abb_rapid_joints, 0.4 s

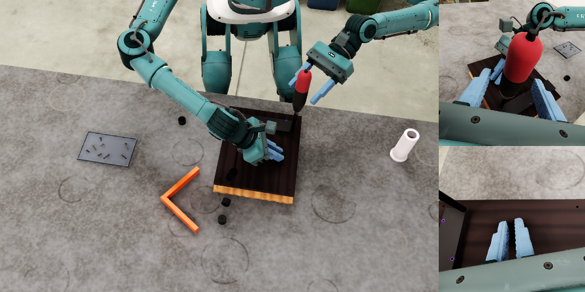R joints 80 30 -90 75 -61 53 -58, 553 -21 826, 3 71 -71, 100 -3 1, 11. L joints 75 54 -72 128 -121 39 25, 464 44 970, 54 -72 -44, -82 -57 -5, 62. Torso joints 284. Base. Camera 1154 -239 1830, -54 6 -84, 10 100 0
T_ROB_R: MoveAbsJ [80.0,29.7,-89.9,74.6,-60.6,52.7,-57.5], vmax, fine, tool0;
T_ROB_R: g_MoveTo 11.3;
T_ROB_L: MoveAbsJ [74.6,54.1,-72.3,127.7,-120.7,39.1,25.5], vmax, fine, tool0;
T_ROB_L: g_MoveTo 62.3;
Set_torso [284.4];
Set_base [0.0,0.0,0.0];

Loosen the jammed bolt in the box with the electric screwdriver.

T_ROB_R: MoveAbsJ [79.7,29.3,-90.6,74.1,-61.2,52.8,-57.6], vmax, fine, tool0;
T_ROB_L: MoveAbsJ [73.1,48.7,-72.9,123.6,-124.6,39.4,26.5], vmax, fine, tool0;
Set_base [0.0,-0.1,0.0];
